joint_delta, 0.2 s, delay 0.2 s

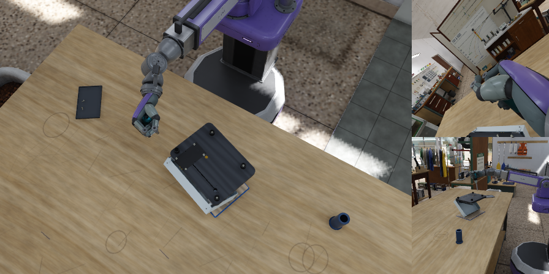R joints 1 99 45 61 -33 25, 755 129 345, 41 90 -15, 91 -41 -4, 0, tips 35 64 102, 18 32 74, 6 29 74, -8 26 68, -19 27 69. Torso joints 545. Base. Camera 1023 477 1300, -33 -22 -92, -53 85 -2

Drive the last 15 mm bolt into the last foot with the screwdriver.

R441502501610550398500t499501500i500499499m500500500r499500497l501500484 B500500500
